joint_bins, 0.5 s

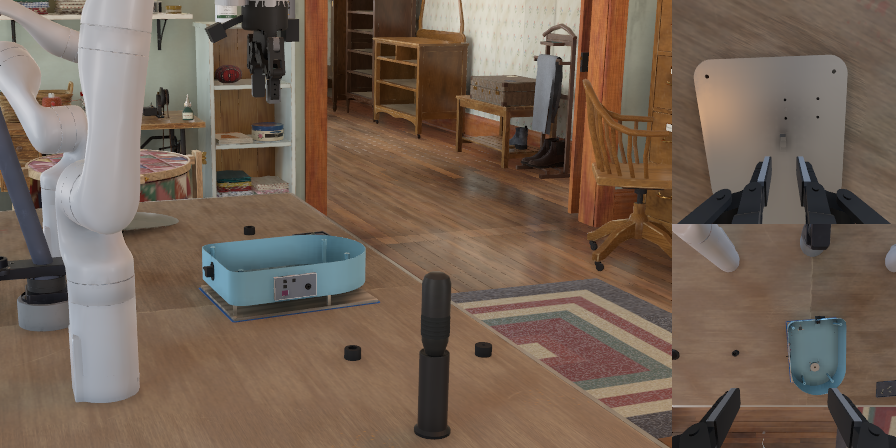R joints 17 9 -23 82 3 90 140, 360 -111 394, 0 0 -100, 0 100 0, 85. L joints -111 60 -79 116 64 73 158, 189 665 84, -8 -4 -100, -43 90 0, 27. Camera -65 -1671 565, 32 92 -24, 94 -33 1

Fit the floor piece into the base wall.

128 128 128 128 128 128 128 255 129 135 137 138 142 121 112 78
